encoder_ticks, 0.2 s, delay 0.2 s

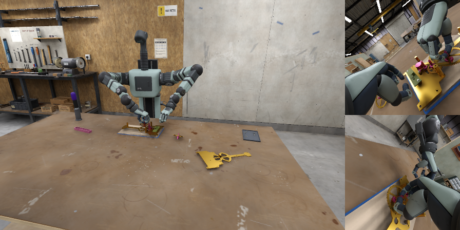R joints 103 7 62 71 25 -33 -99, 528 87 39, 2 8 -100, -7 99 7, 0, tips 15 30 90, 16 46 92, 6 38 54, -9 35 49. L joints 127 52 26 116 0 21 -53, 551 203 56, 27 -27 -92, -93 19 -33, 5, tips 15 -27 90, 15 -53 92, 6 -36 62, -9 -34 55. Torso joints 598. Base. Camera 1681 362 526, -94 -7 -34, -7 100 0
3216,2127,2756,2850,2328,1673,919,0,15,30,90,16,46,92,6,38,54,-9,35,49,3494,2639,2347,3370,2053,2291,1444,5,15,-27,90,15,-53,92,6,-36,62,-9,-34,55,598,0,0,2048

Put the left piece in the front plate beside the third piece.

3215,2126,2756,2849,2328,1672,919,6,16,25,90,16,52,92,6,38,54,-9,35,49,3494,2639,2347,3370,2053,2291,1444,6,15,-27,90,15,-53,92,6,-37,62,-9,-34,55,598,0,0,2048
